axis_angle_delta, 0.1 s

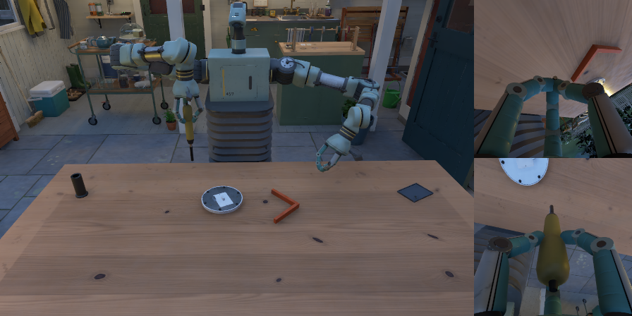R 441 -190 1066, -2 -3 -100, -26 -97 3, 24, tips 0 -21 146, 18 9 145, -17 9 146. L 459 321 853, 18 -52 -83, 98 2 20, 0, tips 0 5 143, 5 -1 143, -5 -4 143. Base. Camera 1535 -6 1545, -86 -1 -51, 0 100 -1

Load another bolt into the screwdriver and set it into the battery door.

right position: -0.8 7.6 0.1; rotation: 0.99 0.14 -0.01 0.3; gripper: 1.0; thumb: -0.1 3.2 -2.0; index: -3.0 -2.0 -2.3; middle: 3.4 -2.4 -3.0
left position: -1.0 -5.2 -0.3; rotation: -0.11 -0.64 -0.76 24.6; gripper: 3.2; thumb: 0.0 -2.2 -1.6; index: -2.9 1.5 -2.8; middle: 2.9 1.7 -2.8
base: 0.0 0.0 0.0
